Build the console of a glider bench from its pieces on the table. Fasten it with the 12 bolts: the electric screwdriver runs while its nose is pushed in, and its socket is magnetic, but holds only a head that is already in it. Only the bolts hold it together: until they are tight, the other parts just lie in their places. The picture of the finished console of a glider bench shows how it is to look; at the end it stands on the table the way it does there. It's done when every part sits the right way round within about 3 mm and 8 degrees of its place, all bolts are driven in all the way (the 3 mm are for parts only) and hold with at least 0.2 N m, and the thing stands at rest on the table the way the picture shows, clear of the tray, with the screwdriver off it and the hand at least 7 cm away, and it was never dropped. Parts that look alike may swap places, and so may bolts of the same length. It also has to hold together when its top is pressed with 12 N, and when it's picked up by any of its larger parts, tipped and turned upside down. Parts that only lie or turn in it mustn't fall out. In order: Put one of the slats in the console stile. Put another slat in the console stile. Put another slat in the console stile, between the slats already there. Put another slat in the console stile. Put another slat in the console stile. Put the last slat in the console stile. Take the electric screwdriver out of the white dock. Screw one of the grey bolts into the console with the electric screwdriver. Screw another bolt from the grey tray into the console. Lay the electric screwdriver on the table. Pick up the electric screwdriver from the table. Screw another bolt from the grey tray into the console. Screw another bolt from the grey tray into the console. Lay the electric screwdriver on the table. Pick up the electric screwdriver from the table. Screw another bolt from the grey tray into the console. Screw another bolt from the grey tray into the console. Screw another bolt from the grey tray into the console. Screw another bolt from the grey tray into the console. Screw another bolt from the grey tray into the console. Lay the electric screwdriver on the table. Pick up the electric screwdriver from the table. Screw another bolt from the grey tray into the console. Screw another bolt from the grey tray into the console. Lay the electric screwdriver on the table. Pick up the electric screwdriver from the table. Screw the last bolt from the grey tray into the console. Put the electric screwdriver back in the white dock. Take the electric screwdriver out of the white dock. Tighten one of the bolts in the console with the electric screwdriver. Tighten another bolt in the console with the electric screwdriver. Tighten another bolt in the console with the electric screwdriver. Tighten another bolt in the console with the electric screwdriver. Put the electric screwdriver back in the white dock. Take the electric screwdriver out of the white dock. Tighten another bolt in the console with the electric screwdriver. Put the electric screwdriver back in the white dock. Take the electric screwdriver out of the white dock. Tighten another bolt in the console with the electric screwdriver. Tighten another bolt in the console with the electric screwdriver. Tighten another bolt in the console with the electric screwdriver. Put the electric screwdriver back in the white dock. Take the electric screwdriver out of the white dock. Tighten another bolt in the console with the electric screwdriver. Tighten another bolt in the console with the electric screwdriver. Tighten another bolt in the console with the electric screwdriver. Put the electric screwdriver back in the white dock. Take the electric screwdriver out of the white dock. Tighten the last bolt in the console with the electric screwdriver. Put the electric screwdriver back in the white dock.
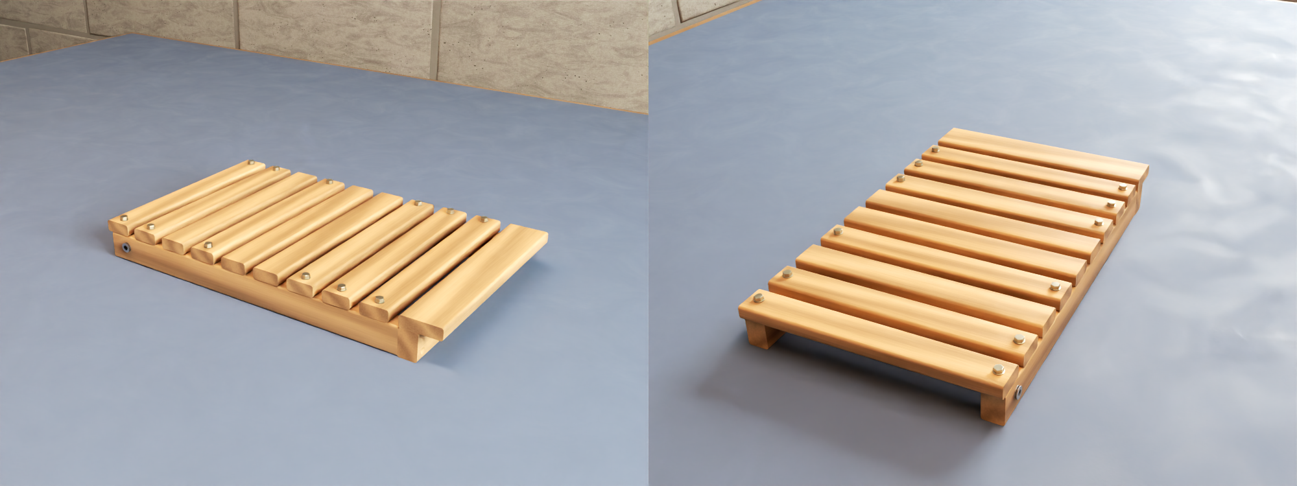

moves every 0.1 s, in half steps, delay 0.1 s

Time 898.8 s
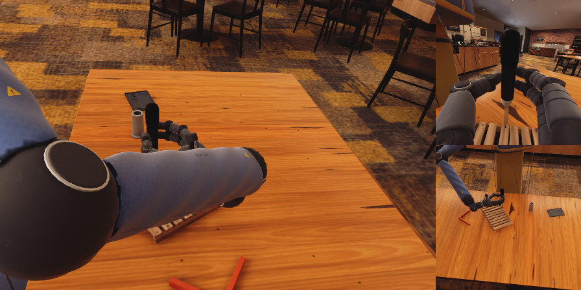C536 R473629436429500570570500571023t500477676i515522678m485522678e468557306

R494496496
R496496500
hold
hold
Re481554517
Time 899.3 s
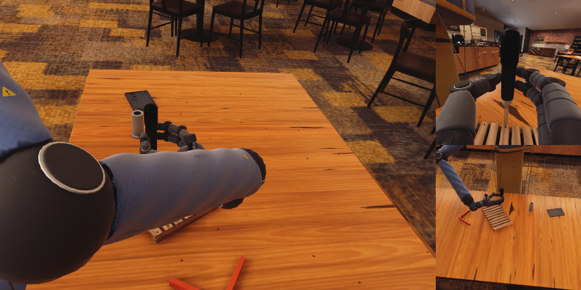C536 R473629436429500570570500571023t500477676i515522678m485522678e467557306

hold
R493500499
R496502500
R496506502500498500500
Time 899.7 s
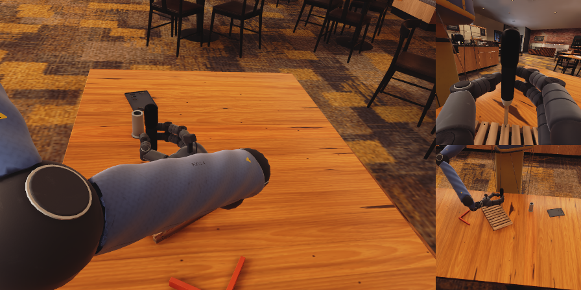C536 R473629436429500571571500571023t500477676i515522678m485522678e464564307

R496506502
R496502500
R496498500
hold
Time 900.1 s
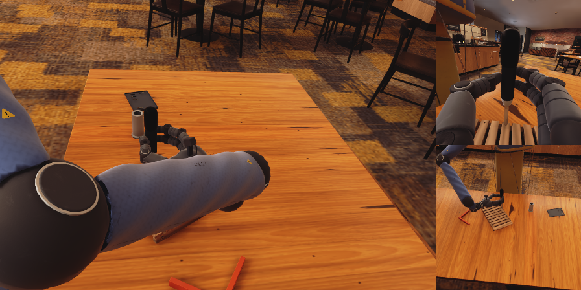C536 R473631435429500570570500571023t500477676i515522678m485522678e465564308

hold
hold
hold
R498498501
R501496502
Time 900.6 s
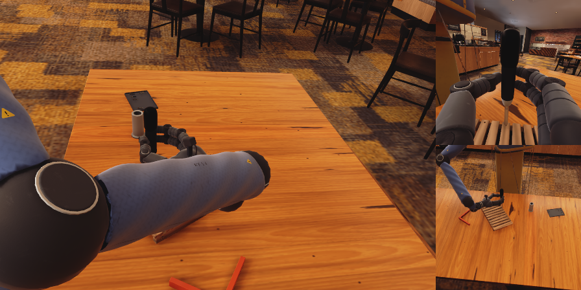C536 R473631435429500570570500571023t500477676i515522678m485522678e465564308

R504496505
R503496503
R498496501
R489496494
